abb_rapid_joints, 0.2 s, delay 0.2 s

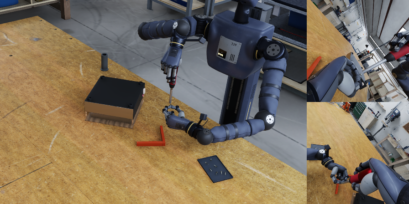R joints 93 20 -66 95 67 -92 47, 559 -3 314, -3 -3 -100, 93 38 -4, 21, tips 15 26 124, 24 62 125, 6 63 125, -10 43 56, -22 42 51. L joints 41 22 -44 69 141 -58 0, 552 -9 166, -53 -83 18, -85 53 0, 0, tips 18 -39 106, 19 -51 108, 6 -45 63, -10 -43 56, -22 -42 51. Torso joints 622. Base. Camera 1741 876 1152, -64 -53 -55, -67 74 6
T_ROB_R: MoveAbsJ [92.7,20.0,-66.5,94.5,66.9,-92.1,46.9], vmax, fine, tool0;
T_ROB_R: g_MoveTo 21.4;
T_ROB_R: Set_thumb [14.9,26.2,124.1];
T_ROB_R: Set_index [24.1,62.3,125.3];
T_ROB_R: Set_middle [6.3,63.1,125.0];
T_ROB_R: Set_ring [-9.9,42.6,56.4];
T_ROB_R: Set_little [-21.6,41.8,51.2];
T_ROB_L: MoveAbsJ [40.7,22.5,-44.4,68.6,141.4,-57.6,0.3], vmax, fine, tool0;
T_ROB_L: g_MoveTo 0.0;
T_ROB_L: Set_thumb [18.4,-39.5,106.3];
T_ROB_L: Set_index [19.2,-51.2,108.0];
T_ROB_L: Set_middle [6.3,-45.3,62.8];
T_ROB_L: Set_ring [-9.9,-42.6,55.8];
T_ROB_L: Set_little [-21.8,-41.5,51.1];
Set_torso [621.7];
Set_base [0.0,0.0,0.0];

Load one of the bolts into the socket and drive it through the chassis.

T_ROB_R: MoveAbsJ [92.1,20.4,-66.7,95.3,67.7,-90.4,44.6], vmax, fine, tool0;
T_ROB_R: g_MoveTo 6.5;
T_ROB_R: Set_thumb [16.3,47.3,117.1];
T_ROB_R: Set_index [21.6,51.9,121.4];
T_ROB_R: Set_middle [6.2,53.3,120.5];
T_ROB_R: Set_ring [-10.0,42.1,56.3];
T_ROB_R: Set_little [-21.1,41.0,51.7];
T_ROB_L: MoveAbsJ [40.9,22.6,-44.5,68.9,141.4,-57.5,0.6], vmax, fine, tool0;
T_ROB_L: Set_thumb [20.6,-58.4,92.7];
T_ROB_L: Set_index [23.5,-33.8,94.4];
T_ROB_L: Set_ring [-10.0,-42.8,55.5];
T_ROB_L: Set_little [-21.6,-41.5,51.1];
Set_torso [620.3];
Set_base [0.1,0.0,0.0];
